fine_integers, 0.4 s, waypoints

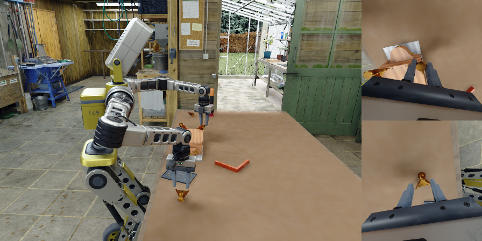R 267 -392 77, 0 0 -100, -92 40 0, 42. L 544 159 124, 4 1 -100, 72 -69 2, 27. Base. Camera 65 -1239 646, 22 92 -32, 97 -23 0
26653,-39227,7708,17241,-26258,-40,4241,54368,15924,12400,28873,12300,644,2682,0,0,0

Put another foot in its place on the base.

26665,-39237,7704,17241,-26259,-38,4241,54443,15928,12212,28864,12294,658,0,-4,-7,-4
